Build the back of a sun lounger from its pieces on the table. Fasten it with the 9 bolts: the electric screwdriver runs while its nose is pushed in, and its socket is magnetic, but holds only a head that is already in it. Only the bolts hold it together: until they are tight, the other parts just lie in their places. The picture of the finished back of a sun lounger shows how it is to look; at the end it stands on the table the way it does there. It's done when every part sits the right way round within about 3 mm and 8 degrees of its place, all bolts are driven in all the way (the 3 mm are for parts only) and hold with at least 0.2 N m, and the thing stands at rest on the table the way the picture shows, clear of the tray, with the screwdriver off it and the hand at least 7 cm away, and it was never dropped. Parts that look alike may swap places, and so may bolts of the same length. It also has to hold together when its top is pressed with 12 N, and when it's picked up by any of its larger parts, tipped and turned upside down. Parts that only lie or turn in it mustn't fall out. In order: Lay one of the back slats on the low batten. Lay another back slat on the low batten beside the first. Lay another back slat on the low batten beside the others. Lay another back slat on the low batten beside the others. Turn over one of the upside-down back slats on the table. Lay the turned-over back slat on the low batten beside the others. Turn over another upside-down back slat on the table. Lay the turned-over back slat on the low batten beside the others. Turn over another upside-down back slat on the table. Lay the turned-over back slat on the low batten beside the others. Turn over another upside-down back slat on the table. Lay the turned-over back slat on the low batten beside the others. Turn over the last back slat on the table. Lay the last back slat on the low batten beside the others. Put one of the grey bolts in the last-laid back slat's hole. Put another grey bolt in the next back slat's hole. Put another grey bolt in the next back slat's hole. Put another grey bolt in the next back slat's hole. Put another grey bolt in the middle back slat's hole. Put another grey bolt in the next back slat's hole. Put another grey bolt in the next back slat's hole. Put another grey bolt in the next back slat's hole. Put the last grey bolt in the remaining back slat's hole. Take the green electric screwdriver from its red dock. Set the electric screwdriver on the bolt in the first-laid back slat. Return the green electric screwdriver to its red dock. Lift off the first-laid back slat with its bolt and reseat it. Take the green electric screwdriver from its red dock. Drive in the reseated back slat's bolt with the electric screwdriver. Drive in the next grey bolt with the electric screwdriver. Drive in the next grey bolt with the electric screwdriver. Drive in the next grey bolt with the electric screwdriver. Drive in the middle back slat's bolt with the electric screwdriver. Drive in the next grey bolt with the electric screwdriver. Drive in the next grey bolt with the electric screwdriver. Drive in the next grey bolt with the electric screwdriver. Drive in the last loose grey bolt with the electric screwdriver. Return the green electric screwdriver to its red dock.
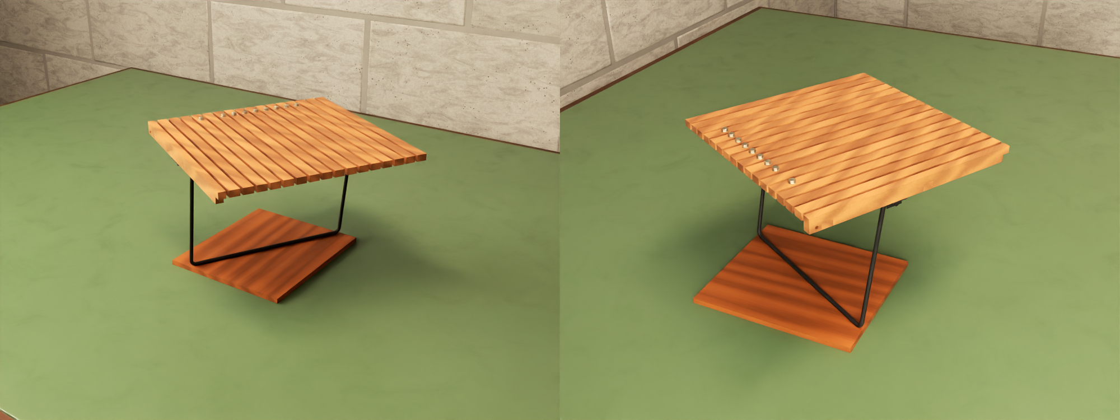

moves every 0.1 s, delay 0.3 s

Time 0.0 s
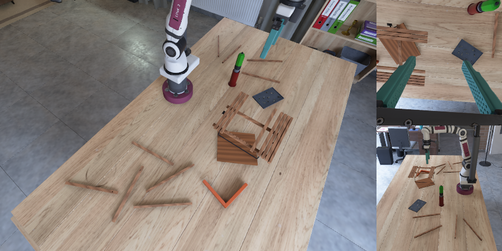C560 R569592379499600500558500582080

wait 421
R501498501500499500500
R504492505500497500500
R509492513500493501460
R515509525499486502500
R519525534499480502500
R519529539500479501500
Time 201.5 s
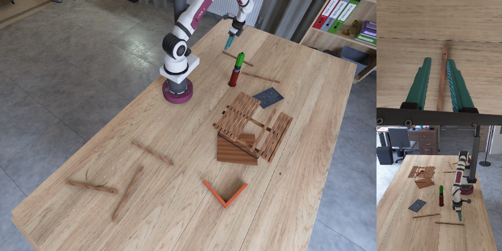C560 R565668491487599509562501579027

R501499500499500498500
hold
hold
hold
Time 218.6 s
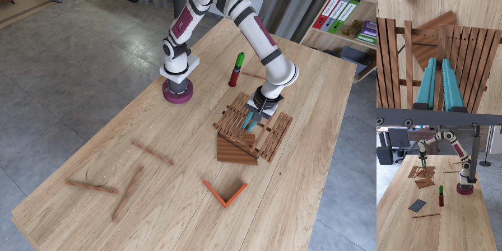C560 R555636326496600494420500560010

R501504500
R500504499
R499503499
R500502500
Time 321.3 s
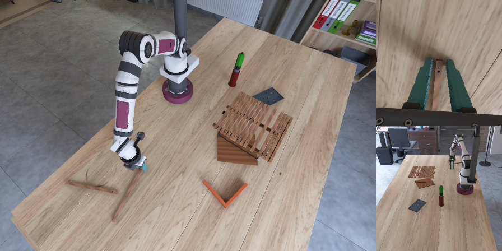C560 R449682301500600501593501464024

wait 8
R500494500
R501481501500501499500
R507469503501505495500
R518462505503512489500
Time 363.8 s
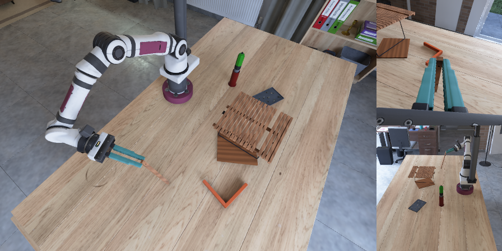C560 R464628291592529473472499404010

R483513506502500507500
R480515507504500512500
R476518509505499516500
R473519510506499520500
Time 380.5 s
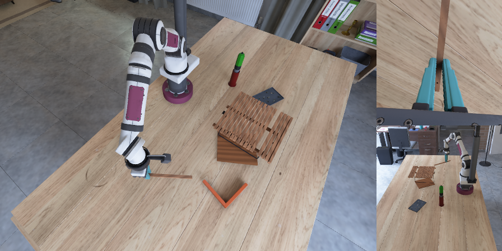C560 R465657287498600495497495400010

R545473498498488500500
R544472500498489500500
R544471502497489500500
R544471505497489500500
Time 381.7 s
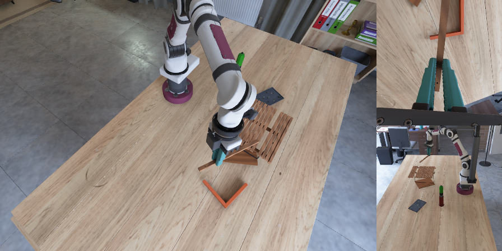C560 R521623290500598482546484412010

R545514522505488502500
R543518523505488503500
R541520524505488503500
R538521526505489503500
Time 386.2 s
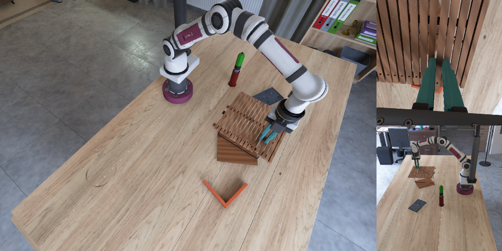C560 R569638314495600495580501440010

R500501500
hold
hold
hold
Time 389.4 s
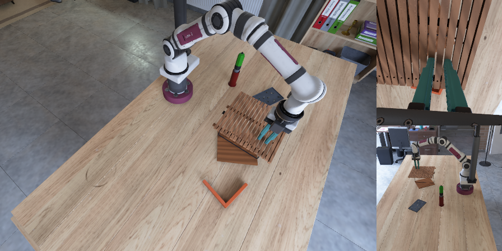C560 R569639315495600495580501440017

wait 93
R502491503500499499500
R506480506501498498496
R515479518503497494500
R525484532505495489500
R529484540507494487500
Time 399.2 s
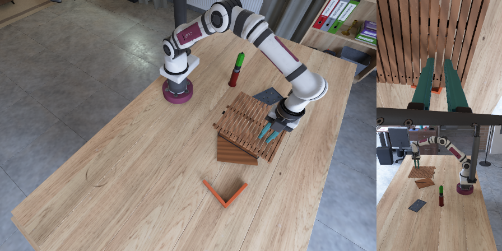C560 R569636316496600495581500441017

R528482541507493486500
R527484543508494485500
R527486545509495485500
R527489546510495486500
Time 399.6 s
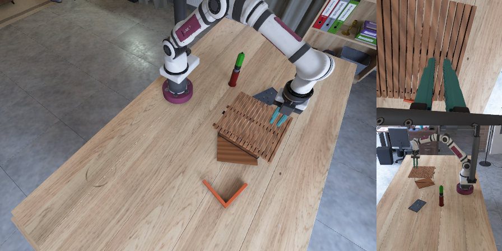C560 R580628329512599502584491447013

R527494547510496486500
R527501547512497487500
R528507546513498488500
R527514544514501490500
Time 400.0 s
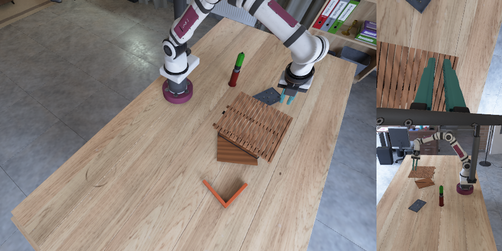C560 R592623349532593516585479452013

R525520541514502492500
R523525538514504493500
R520529535513506495500
R517533534513508497500
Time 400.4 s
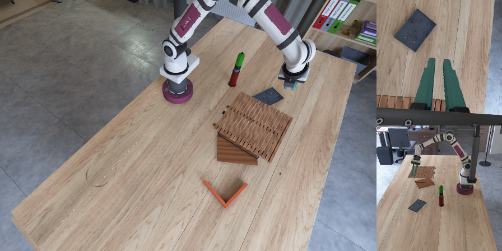C560 R604627368546583532581475448013

R515537532512511498500
R510541527510512501500
R504544524509513503500
R497545520507514505500
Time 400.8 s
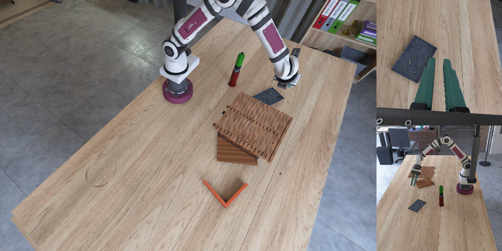C560 R612640384555572542574481436013

R492546517505514508500
R489543513503512508500
R488537509502510507500
R492525505501506505500
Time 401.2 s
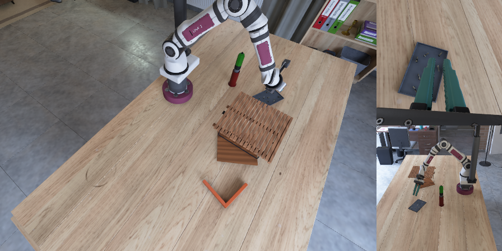C560 R614657393559570540562492422013

R497513502
R499506500
hold
hold
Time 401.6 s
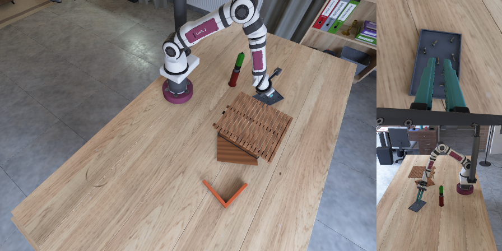C560 R610672397557575534551501414013

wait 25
R503504502
R507510504
R507512504
R505509502
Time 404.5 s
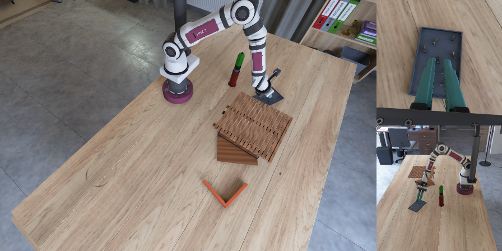C560 R610674397557575534551501414013

R503507501
R501505501
R500503501
hold
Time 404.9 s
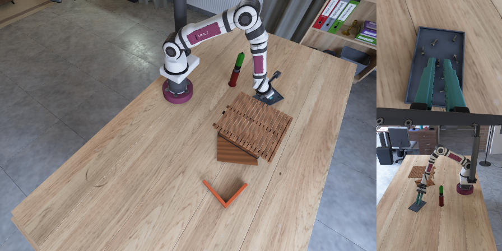C560 R613678399557575534551501414013

R500501500
R500501500500500500487
hold
hold
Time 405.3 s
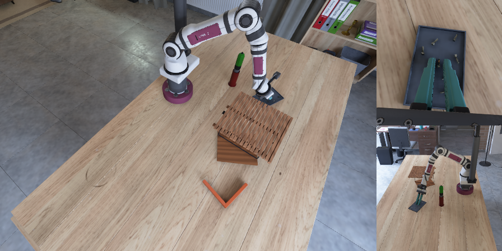C560 R613679399557575534551501414013

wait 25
R500499500
R500488498499500499500
R500475496498499498500
R501464488493495495500
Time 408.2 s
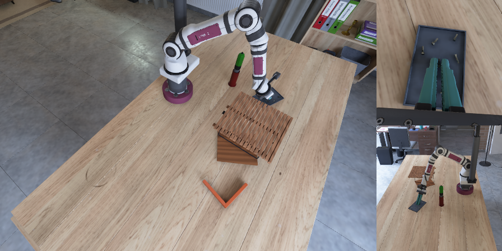C560 R613680399557575534551501414006

R502457478488491491500
R501453472485490488500
R498452472484490488500
R496452472482489489500
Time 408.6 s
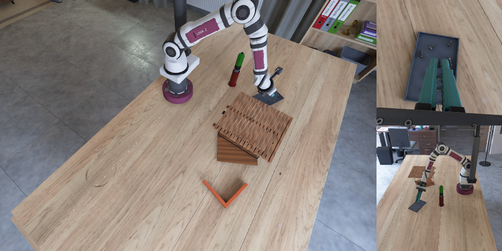C560 R613670397559574532553494416006

R493453472480489489500
R490456470477488489500
R487460466474487490500
R484466461472486493500
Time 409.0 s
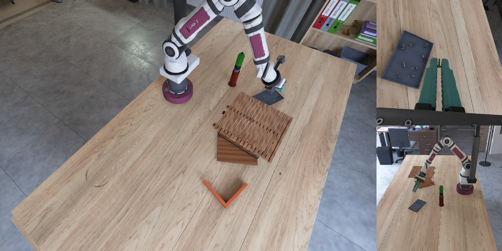C560 R612649384567570524562464430006

R480473456469485495500
R477481452467484497500
R475489450466484500500
R474497449467484503500
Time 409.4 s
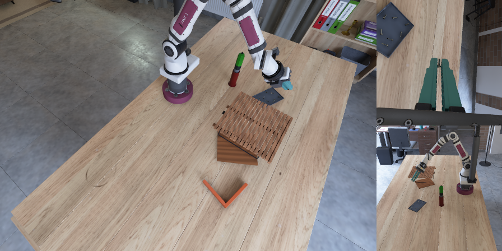C560 R606631370574566512565434462006

R472503449468484506500
R470506450469484508500
R469507451470484509500
R467507452471483510500
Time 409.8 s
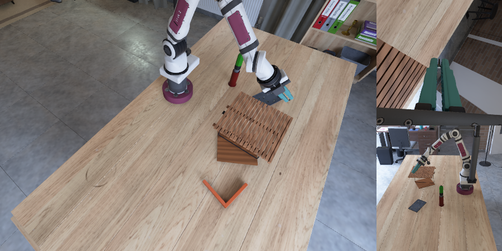C560 R595625348574568498567427514006

R465506454473483511500
R462507456473483513500
R460508459474484513500
R465509466479486512500
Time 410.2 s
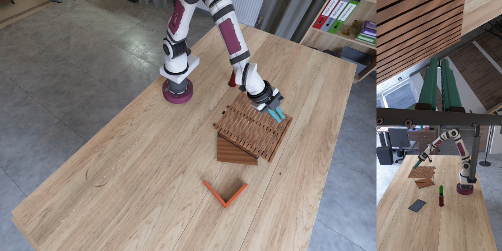C560 R582627327568572485564452560006

R472509474484489511500
R483510484490494507500
R493512494496498503500
R498510499
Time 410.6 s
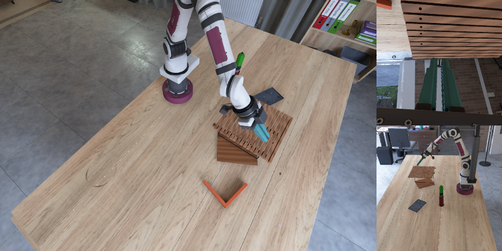C560 R566630310560576474551489585006

hold
R501501500
hold
hold
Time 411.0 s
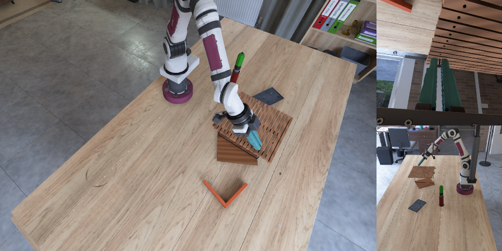C560 R562635306557577471546499589006

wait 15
R500501501
R500502501
R500503500
R500503501
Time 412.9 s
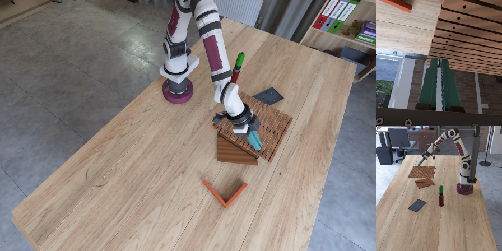C560 R562635306557577471546500589006

R500503501
hold
R500502500
hold
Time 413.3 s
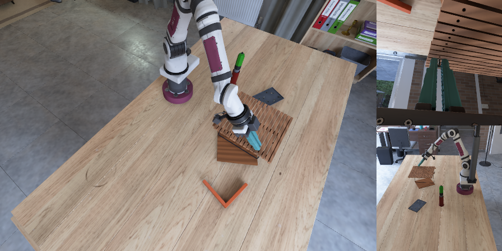C560 R562636307557577471546500589006

R500501500
R500501500
R500502500
hold
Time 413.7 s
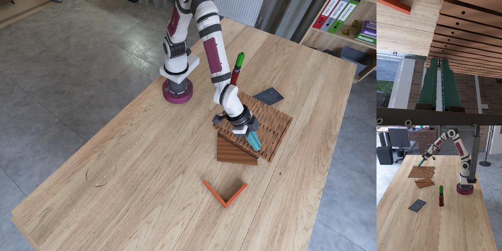C560 R562637307557577471546500589006

hold
hold
hold
hold
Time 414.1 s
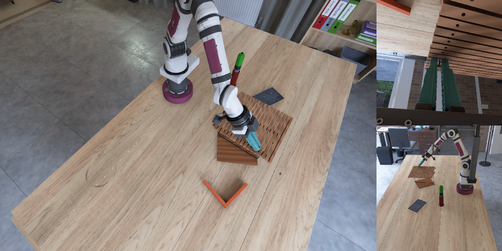C560 R562637307557577471546500589006

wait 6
R500500500500500500514
R500500500500500500507
hold
hold
hold
hold
hold
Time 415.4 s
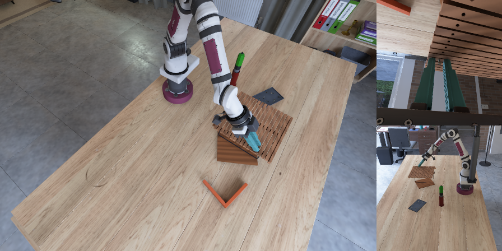C560 R562637307557577471546500589013

hold
hold
hold
hold
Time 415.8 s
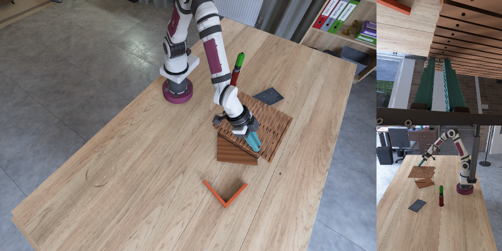C560 R562637307557577471546500589013

hold
hold
hold
hold
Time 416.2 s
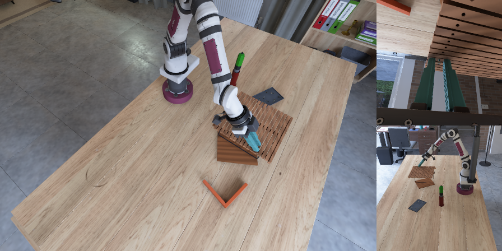C560 R562637307557577471546500589013

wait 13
R500493503500499500500
R501481507499497500500
R511478517499491501500
R526482529499484503500
R534485537498480504500
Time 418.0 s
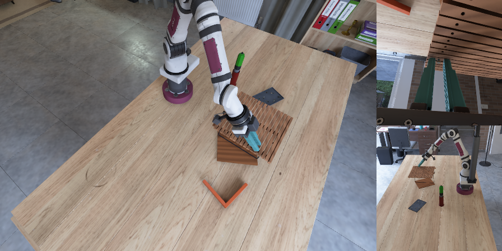C560 R562636307557577471546500589013

R533486540498479504500
R530488544498478505500
R528490546498477507500
R525495548498477509500
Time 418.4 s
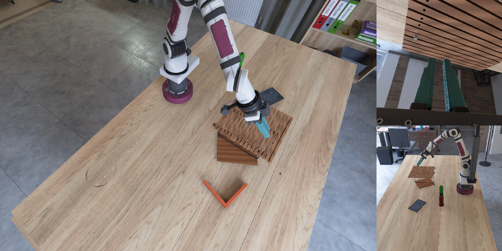C560 R569629316558578479530503595013

R522502550498476511500
R519511551498475513500
R516519549498475516500
R513526545497477519500
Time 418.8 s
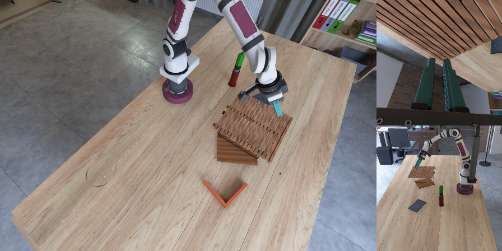C560 R583624338553585496493509599013

R509532540496478520500
R506538537495479521500
R504541534493480522500
R503541531489480522500
